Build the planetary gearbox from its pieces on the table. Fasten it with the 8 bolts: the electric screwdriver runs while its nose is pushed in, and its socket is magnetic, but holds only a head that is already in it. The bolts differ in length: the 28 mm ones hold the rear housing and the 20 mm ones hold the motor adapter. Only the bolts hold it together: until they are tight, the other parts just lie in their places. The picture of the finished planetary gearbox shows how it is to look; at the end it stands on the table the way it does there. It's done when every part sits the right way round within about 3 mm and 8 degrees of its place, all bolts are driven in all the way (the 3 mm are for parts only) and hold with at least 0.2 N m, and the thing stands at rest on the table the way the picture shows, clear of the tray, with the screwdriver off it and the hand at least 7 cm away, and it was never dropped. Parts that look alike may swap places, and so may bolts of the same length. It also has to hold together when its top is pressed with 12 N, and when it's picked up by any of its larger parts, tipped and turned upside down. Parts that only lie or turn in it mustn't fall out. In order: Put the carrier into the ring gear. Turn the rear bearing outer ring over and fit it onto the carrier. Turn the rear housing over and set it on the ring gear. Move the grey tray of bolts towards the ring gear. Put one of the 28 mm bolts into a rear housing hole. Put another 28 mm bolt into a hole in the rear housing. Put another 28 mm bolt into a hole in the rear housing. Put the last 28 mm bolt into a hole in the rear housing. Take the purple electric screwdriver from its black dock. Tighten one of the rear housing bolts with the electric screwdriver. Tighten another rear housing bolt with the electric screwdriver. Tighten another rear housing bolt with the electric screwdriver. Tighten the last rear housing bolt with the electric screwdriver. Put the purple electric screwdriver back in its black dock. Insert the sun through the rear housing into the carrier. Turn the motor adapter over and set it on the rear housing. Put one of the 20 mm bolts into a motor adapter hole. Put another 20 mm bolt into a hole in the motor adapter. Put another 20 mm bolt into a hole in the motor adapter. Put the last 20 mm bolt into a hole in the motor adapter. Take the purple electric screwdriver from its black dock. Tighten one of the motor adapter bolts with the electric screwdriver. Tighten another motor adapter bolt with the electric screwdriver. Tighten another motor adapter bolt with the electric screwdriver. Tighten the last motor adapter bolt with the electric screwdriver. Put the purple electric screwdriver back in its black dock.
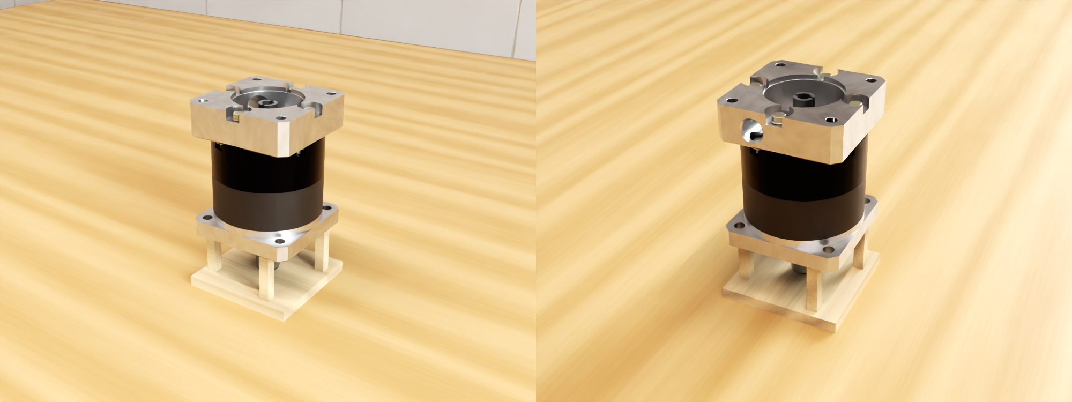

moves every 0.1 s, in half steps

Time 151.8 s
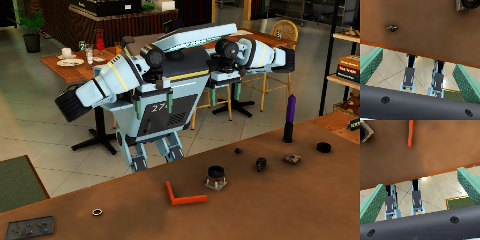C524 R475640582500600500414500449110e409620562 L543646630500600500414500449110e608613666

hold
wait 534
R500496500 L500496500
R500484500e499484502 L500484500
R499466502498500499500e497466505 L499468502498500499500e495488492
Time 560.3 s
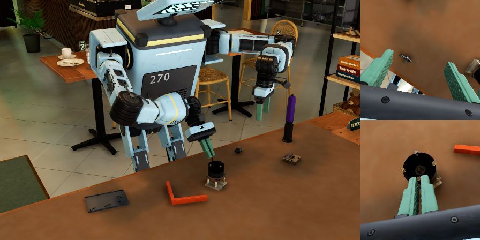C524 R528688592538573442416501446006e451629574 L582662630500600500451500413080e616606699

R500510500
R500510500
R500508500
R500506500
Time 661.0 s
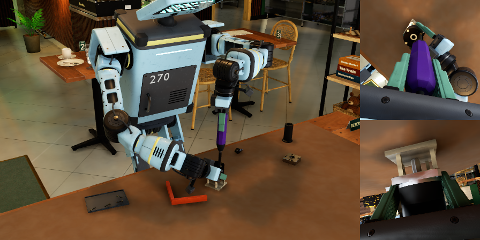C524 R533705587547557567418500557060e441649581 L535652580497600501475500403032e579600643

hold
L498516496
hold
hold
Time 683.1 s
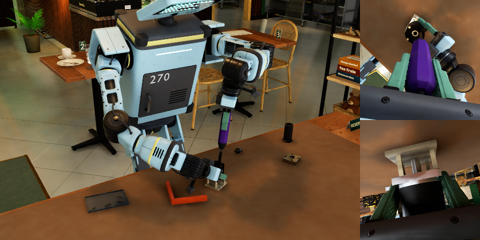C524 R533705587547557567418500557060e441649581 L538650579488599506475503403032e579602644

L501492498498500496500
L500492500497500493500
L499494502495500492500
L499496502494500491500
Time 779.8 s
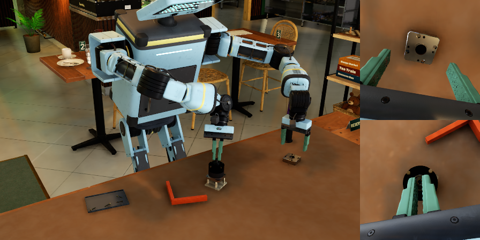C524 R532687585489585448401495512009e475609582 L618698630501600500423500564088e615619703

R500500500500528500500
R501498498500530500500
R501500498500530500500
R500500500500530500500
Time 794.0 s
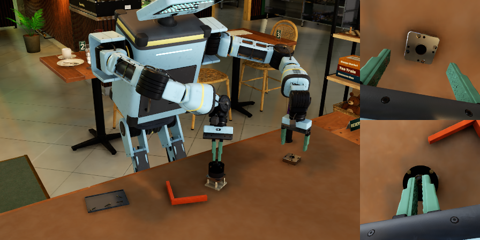C524 R532688585493585447400495505009e474609581 L618698630501600500423500564088e615619703

R500500500500508500500
R500500500500500500500
R500500500500494500500
hold
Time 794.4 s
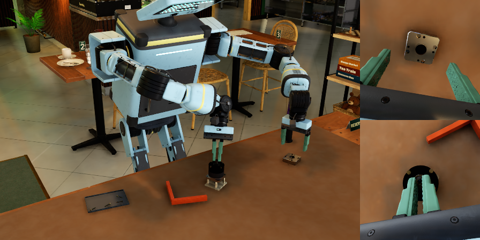C524 R532688585492585447400495507009e474610581 L618698630501600500423500564088e615619703

R500502500
hold
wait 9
R498504499
R498506499
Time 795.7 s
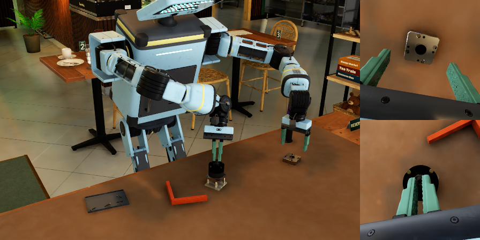C524 R532688585492584447400495506009e474610581 L618698630501600500423500564088e615619703

R498508499
R499508497
R499504497
R499506497
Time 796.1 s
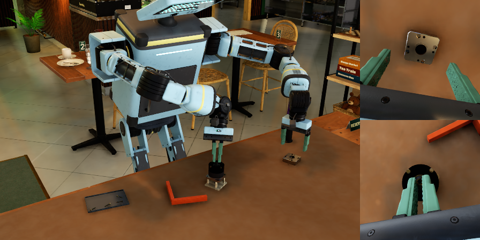C524 R532690585492585447400495506009e474611581 L618698630501600500423500564088e615619703

hold
R499504497
hold
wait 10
R500504496500500500515
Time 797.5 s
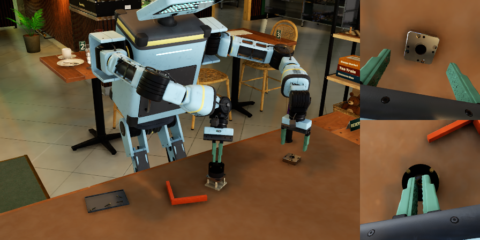C524 R532690585492584447400495506009e474611582 L618698630501600500423500564088e615619703

hold
R499504497
hold
hold
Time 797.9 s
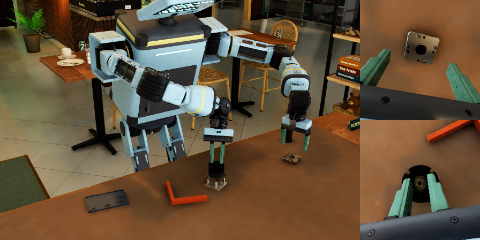C524 R532690584492584447400495506024e474611582 L618698630501600500423500564088e615619703

hold
hold
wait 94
Le501492498
Le501480494
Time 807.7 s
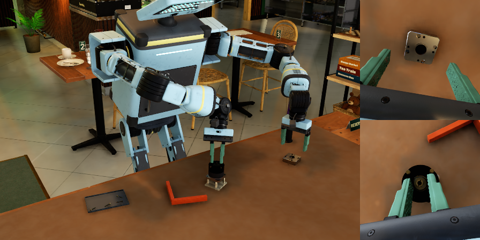C524 R532690585492584447400495506024e474611582 L618698630501600500423500564088e615619703

Le504472490
Le503468488
Le503470488
Le500468488
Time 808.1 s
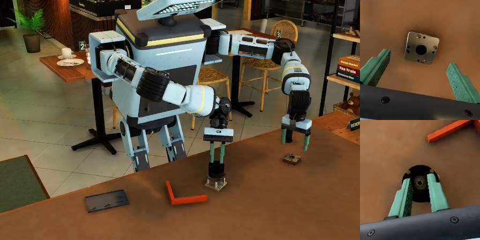C524 R532690585492584447400495506024e474611582 L618698630501600500423500564088e616612701

Le501472487
Le499470486
hold
hold
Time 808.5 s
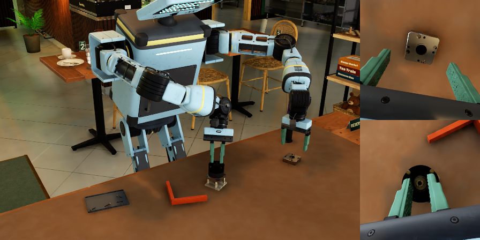C524 R532690584492584447400495506024e474611582 L618698630501600500423500564088e616607698

hold
hold
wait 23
L500502500
L500508500
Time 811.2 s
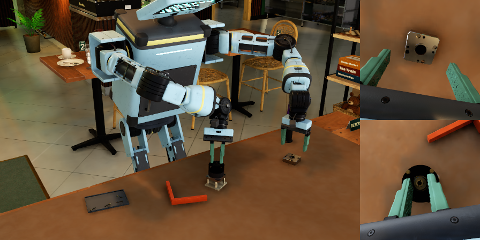C524 R532690585492584447400495506024e474611582 L618698630501600500423500564088e616607698

L500516500
L499524502499500502500
L497532501e499508490
L498538499
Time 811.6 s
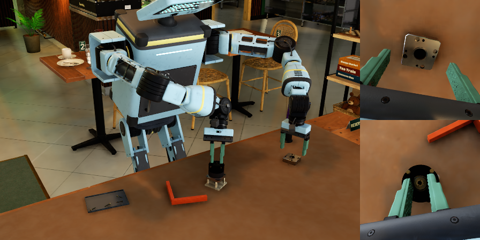C524 R532691585492584447400495506024e474611582 L618704630500600500424500564088e615609697

L499538497
L501534498
L500530500
L500524500
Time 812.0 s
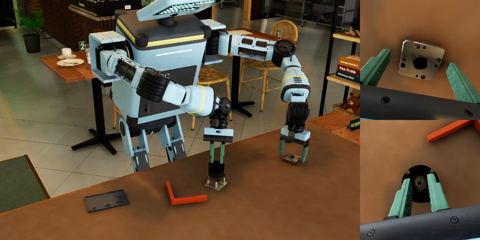C524 R532690584492584447400495506024e474611581 L618711630500600500423500564088e614613694

L498518499
L498512499
hold
hold
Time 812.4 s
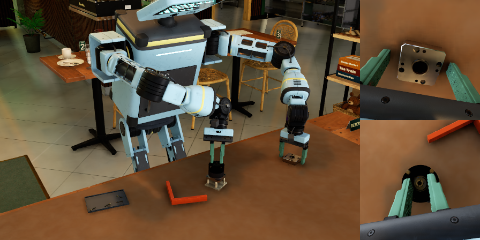C524 R532690584492584447400495506024e474611581 L618713630500600500423500564088e614615693

L500500500500498500460
L500500500500498500460
L500500500500500500460
L500500500500500500460
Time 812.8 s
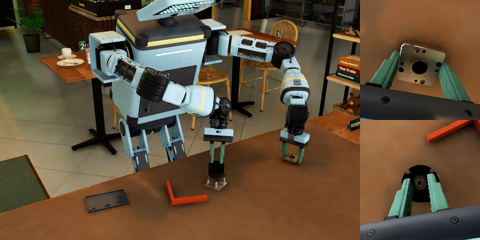C524 R532690585492584447400495506024e474611581 L618713630500600500423500564059e614615693

L500500500500500500490
L500500500500500500490
L500500500500500500490
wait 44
R500496500 L500496500
R497492501 L500488500
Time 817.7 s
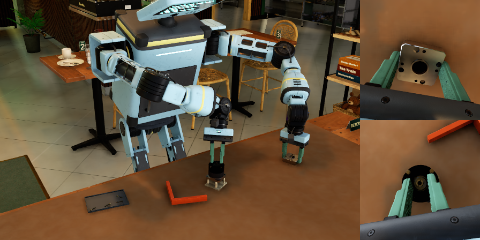C524 R532690585492584447400495506024e474611581 L618713630500600500423500564060e614615693

R499482502 L500474500
R499472502 L502460501
R499462502e495472497 L498448499
R498456499501498498540 L493440496
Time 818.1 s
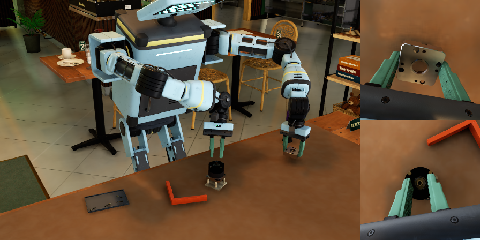C524 R532683585493584447400495506024e473607581 L617703630500600500423500564060e615611696

R497450498500496496540 L485432491
R496446500501494494540 L477430484e502464501
R497436501504492490540 L465424476
R497430498504490486530e461452479 L453422474
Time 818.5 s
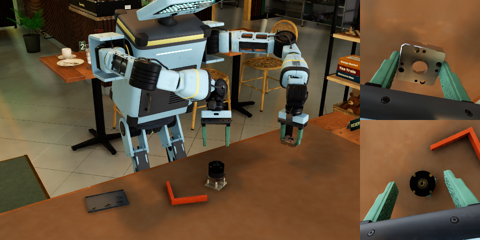C524 R531670585500586448400501501080e468600577 L611688626500600500423500564060e615603697

R495432497504488486500 L447426472500504504500
R492434498504486486500 L444434473499506509500
R492438498506486483500 L443444470497512517500e495480485
R493442496505484480500 L440456468494518525500
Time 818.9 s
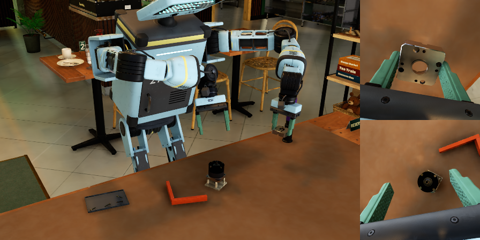C524 R529656584517586452401514491088e457591573 L599674620491600498428495569060e615598694

R491444495506482478500 L437468469491524534500
R491446495506480475500 L433478471489528540500
R490448496505478473500e417488482 L434482469486528543500
R488454500506476471500 L434484469483528543500
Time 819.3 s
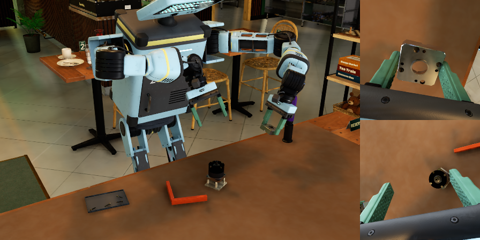C524 R527645584540583460409533476088e441588568 L585670613462592495447483583060e614601691

R487460499506476471500 L433484471481528542500
R487468499506478471500 L433482471479528541500e494532480
R488470500506478471500 L437476469477526542500
R486472501506476471500 L439472470474524543500
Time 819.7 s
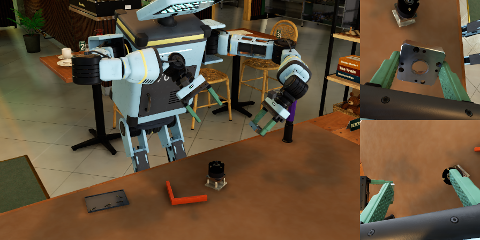C524 R525638584563573473423553464088e422591566 L571665607434574492471484594060e613609687

R486474501504476470500 L439476470472520542500
R486478501504478470500 L437480469471518541500e484546476
R486482501504478470500 L439480470469518542500
R485486502504478470500 L442476469468516541500
